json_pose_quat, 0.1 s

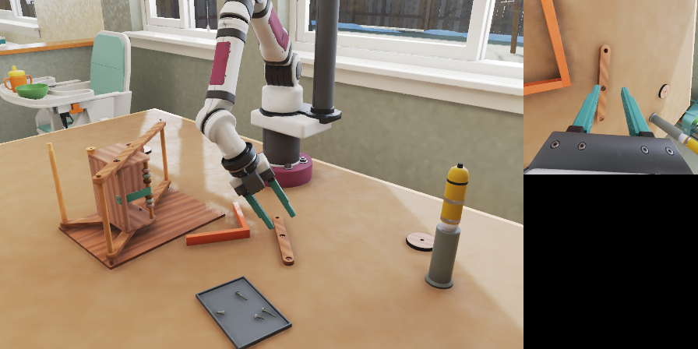R 250 217 811, -43 26 -86, -66 56 50, 40. Camera 865 758 1261, -66 -64 -40, -69 72 0
{"arm": {"position": [0.250, 0.217, 0.811], "rotation": [0.143, 0.416, -0.871, -0.218], "gripper": 0.040}}

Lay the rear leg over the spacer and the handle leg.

{"arm": {"position": [0.226, 0.203, 0.813], "rotation": [0.185, 0.417, -0.882, -0.118]}}
